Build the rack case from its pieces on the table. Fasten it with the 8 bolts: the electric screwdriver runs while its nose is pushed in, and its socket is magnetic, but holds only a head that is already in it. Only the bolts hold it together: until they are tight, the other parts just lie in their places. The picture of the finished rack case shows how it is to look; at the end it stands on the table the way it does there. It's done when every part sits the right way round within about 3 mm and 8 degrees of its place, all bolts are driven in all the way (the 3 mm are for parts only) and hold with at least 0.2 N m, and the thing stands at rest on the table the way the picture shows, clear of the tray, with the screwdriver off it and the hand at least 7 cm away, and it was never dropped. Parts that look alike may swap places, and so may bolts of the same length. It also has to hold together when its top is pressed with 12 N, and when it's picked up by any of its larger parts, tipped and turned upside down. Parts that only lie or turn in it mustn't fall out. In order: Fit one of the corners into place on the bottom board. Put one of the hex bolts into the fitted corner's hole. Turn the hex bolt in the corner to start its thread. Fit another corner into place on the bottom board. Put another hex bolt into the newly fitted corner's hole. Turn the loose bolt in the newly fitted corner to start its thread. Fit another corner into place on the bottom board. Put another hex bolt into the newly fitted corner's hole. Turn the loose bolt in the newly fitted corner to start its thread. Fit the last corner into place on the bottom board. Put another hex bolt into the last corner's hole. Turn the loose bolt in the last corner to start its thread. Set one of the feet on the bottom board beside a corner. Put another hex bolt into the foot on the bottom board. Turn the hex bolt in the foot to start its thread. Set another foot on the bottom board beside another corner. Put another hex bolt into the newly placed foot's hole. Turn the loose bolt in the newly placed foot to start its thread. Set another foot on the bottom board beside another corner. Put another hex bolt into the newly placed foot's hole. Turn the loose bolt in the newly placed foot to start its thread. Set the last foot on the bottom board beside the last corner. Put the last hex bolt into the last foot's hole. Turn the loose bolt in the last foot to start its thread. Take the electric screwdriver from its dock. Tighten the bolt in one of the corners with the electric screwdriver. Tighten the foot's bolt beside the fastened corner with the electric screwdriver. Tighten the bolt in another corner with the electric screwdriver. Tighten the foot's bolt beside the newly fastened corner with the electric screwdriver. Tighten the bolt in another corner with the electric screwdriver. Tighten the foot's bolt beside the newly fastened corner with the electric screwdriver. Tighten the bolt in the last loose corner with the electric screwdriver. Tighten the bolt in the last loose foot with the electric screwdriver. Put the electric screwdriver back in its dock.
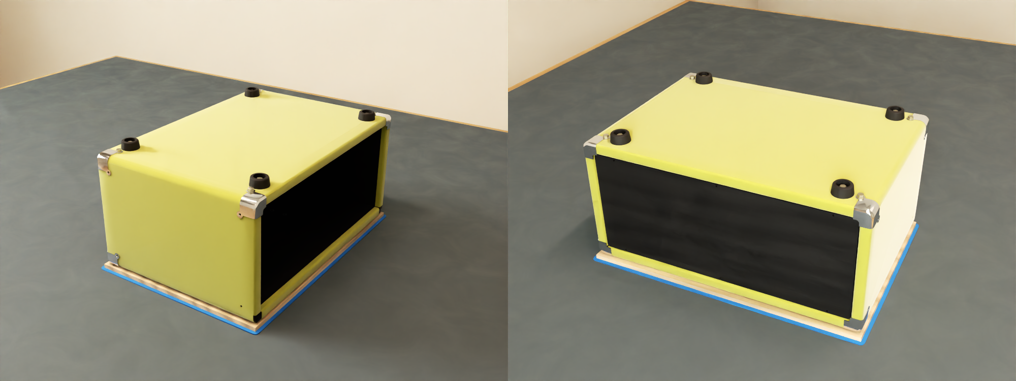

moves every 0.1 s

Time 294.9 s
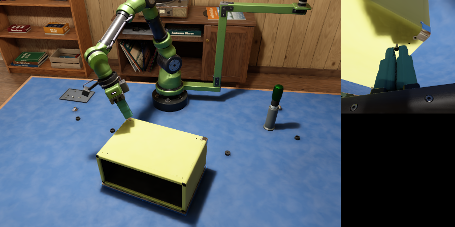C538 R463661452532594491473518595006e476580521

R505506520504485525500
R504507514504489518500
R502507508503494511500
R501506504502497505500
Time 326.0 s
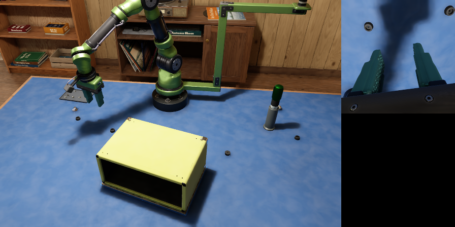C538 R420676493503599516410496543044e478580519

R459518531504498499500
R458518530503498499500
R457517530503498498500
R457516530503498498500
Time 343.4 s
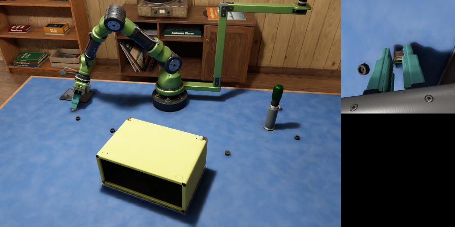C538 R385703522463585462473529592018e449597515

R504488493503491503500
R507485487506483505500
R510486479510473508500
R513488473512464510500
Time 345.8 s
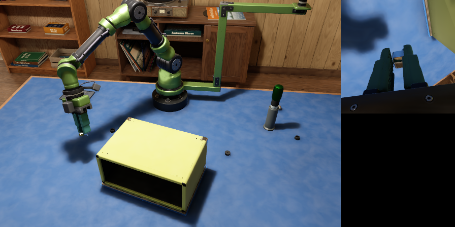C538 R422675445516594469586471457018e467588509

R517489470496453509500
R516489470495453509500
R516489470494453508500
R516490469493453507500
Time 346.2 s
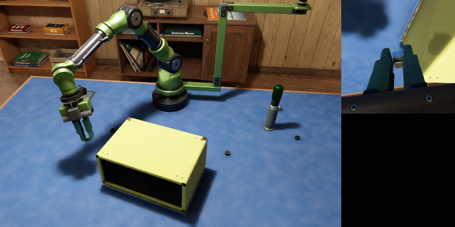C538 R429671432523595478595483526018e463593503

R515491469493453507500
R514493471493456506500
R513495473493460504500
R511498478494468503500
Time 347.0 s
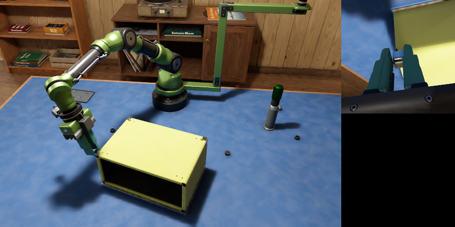C538 R438668415528595488539500592018e458606490

R500501500
R500500500500500500500
hold
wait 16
R500502501500500499500
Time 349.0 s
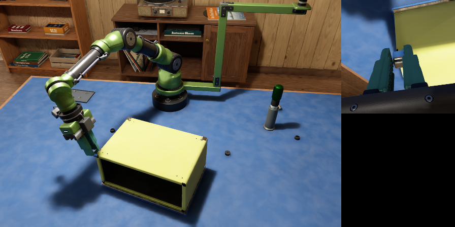C538 R438668415528595488539500592018e458606490

R501504502500500498500
R501505501
R501505501
R502503500
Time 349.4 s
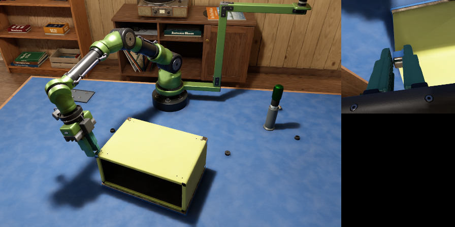C538 R438670415530595488539499592018e458606490

R502501500
R502501500
hold
R501500500
hold
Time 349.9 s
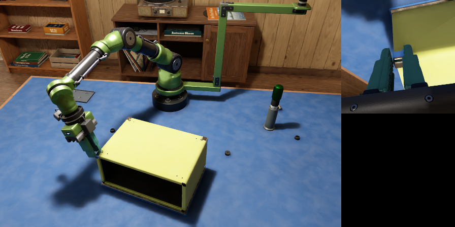C538 R439671415530595488539499592018e458606490

hold
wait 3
R500500501
hold
R500500500500500500506
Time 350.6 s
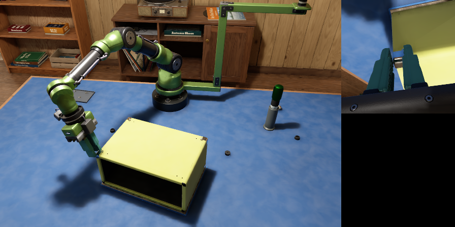C538 R439671416530595488539499592018e458605491

R500500500
hold
hold
R500499500
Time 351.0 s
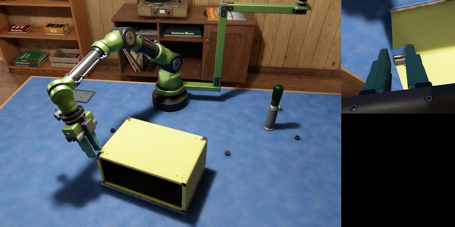C538 R439671416530595488539499592024e458605491

R499496501
R497494500
R493496497
R491500494
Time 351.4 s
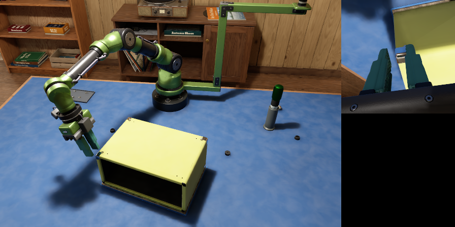C538 R437669415530595488539499592024e457606490

R489502494
R490504495
R493507496
R498507497
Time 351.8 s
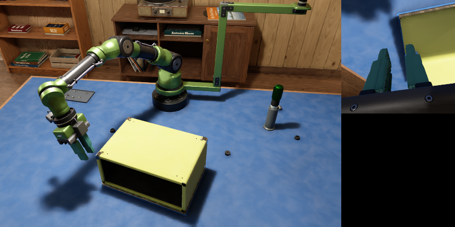C538 R433671413530595488539499592024e455612487

R502504498
R504502498
R504501498
R503500499
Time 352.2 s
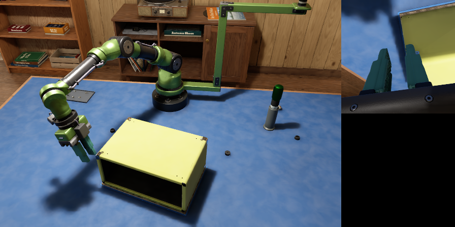C538 R435672412530595488539499592024e456612486

R502500500
R502499500
R502499499
R503499499
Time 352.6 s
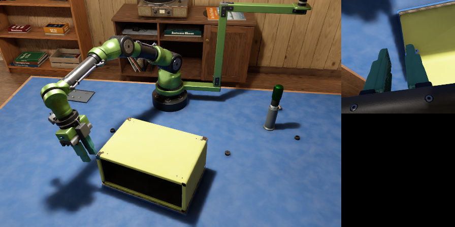C538 R435672412530595488539499592024e456611487

R504499499
R505499500
R505499501
R504500502
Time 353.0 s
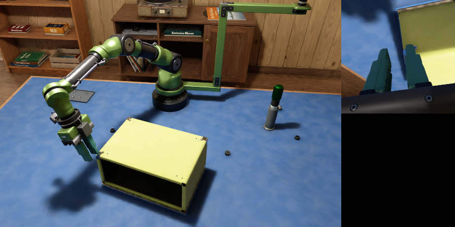C538 R437671412530595488538499592024e457610487

R503500502
R503501502
R502501502
R502500502
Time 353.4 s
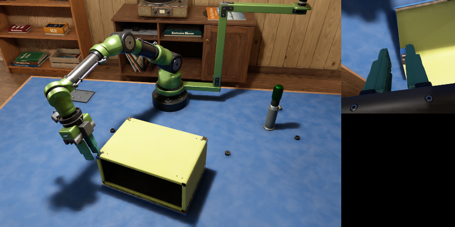C538 R438671413530595488539499592024e457609488

R501497502
R500494501
R498490500
R501488500
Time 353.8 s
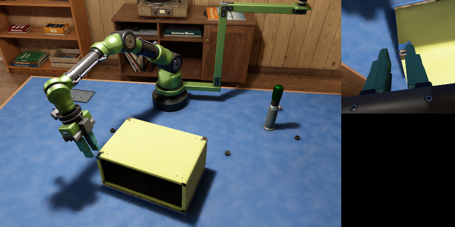C538 R438668413530595488539499592024e458608488

R505486501
R509485501
R510484501
R508487501
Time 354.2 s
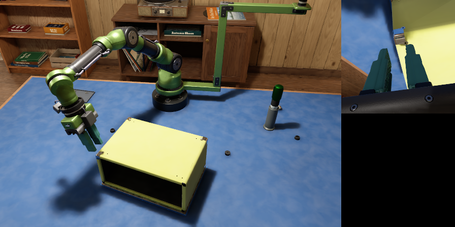C538 R442661414530595488539499592024e460605490

R504493501
hold
hold
R499500500
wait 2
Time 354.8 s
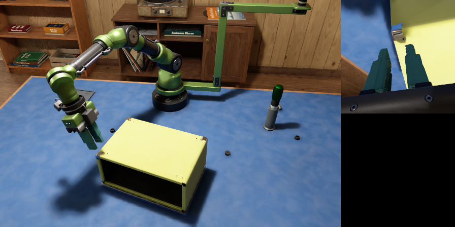C538 R442660414530595488539499592024e460604490

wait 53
R500499500
R499498502500501500500
R497498506501504500500
R494499512502508501500
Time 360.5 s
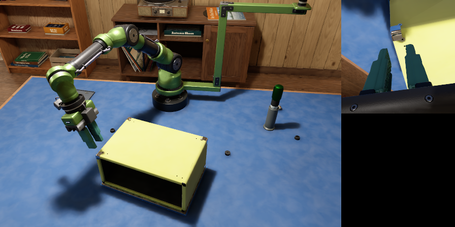C538 R441660415530595488541499591024e461603491

R490502521503515501500
R485506529503522502487
R481509536504528502500
R478511541505532502500
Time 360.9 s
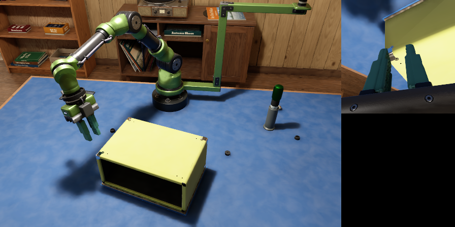C538 R436662427523596484567496574024e463593501

R475513544506535502500
R473514546505536503500
R472515548505536503500
R473515549504537502500
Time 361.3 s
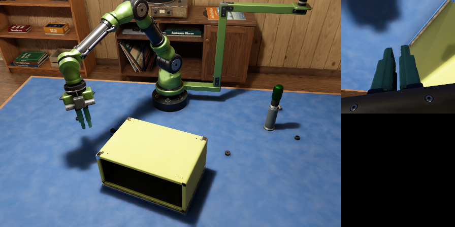C538 R424668447510598482596496529011e469586511

R474514548504537502500
R475513548504536502500
R475513547503536502500
R475513548502537502500
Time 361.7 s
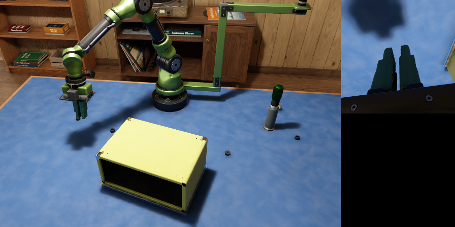C538 R414674468498599485596498474011e472582517

R474512548502537502500
R474512548502537503500
R474513549501537503500
R475513549501536503500
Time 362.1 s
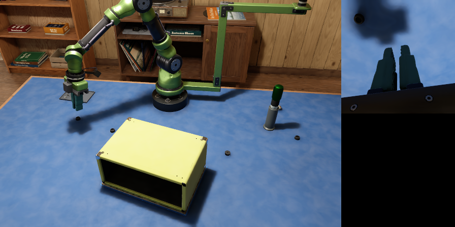C538 R403680490487599491568502426011e472582519

R476514549501536504500
R476514549500537504500
R477514549500537504500
R477514549500536505500
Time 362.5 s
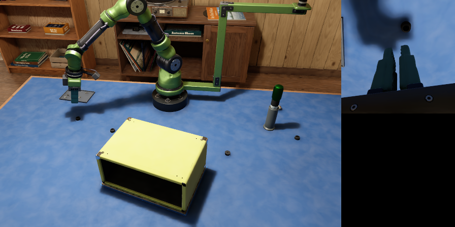C538 R393686512479598501518505402011e467584518

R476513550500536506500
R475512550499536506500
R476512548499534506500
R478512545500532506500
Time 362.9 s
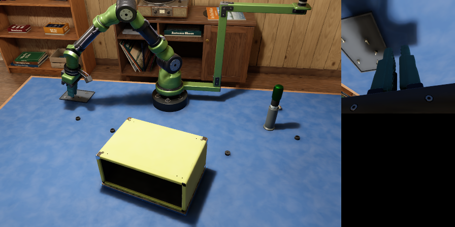C538 R383691534475596513465503406011e458589516

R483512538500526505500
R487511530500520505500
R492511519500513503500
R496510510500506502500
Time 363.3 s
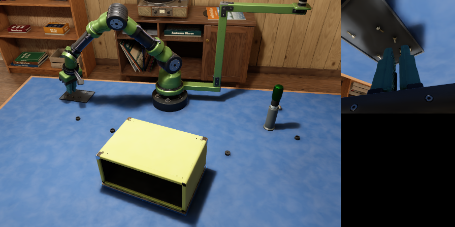C538 R377696547474594521437500422011e451596514

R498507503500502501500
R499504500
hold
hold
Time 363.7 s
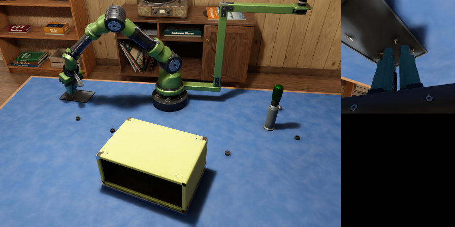C538 R376699548474594522436500423011e449597514

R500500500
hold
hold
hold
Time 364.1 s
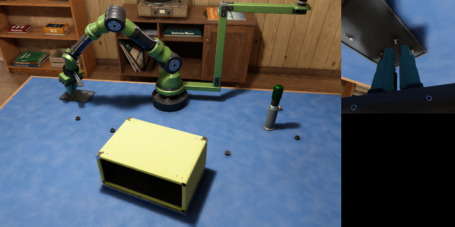C538 R376699548474594522436500423011e449597514

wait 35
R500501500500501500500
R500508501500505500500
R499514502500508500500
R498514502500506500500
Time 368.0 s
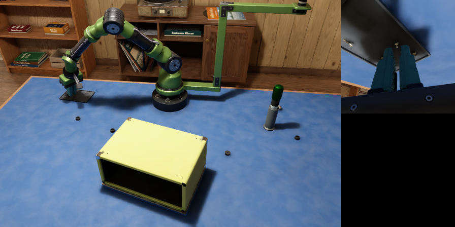C538 R376702548475594523431500428011e447599512

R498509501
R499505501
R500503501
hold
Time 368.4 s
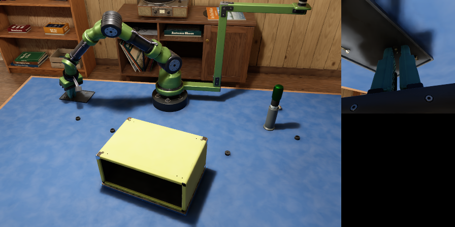C538 R376704549476594524430500429011e445601512

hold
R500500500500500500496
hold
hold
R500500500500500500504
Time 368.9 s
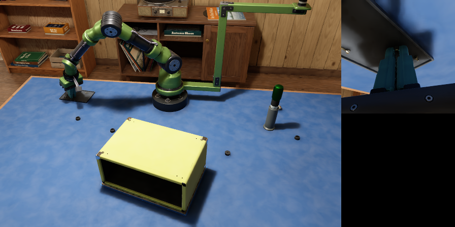C538 R376705549476594524430500429006e445601512

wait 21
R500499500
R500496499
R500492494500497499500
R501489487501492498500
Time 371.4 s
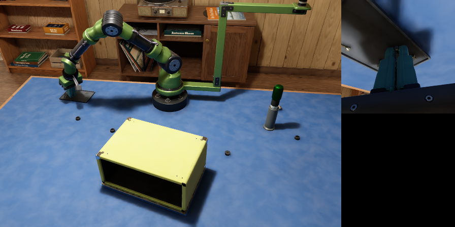C538 R376702547476594523432501427006e446600512

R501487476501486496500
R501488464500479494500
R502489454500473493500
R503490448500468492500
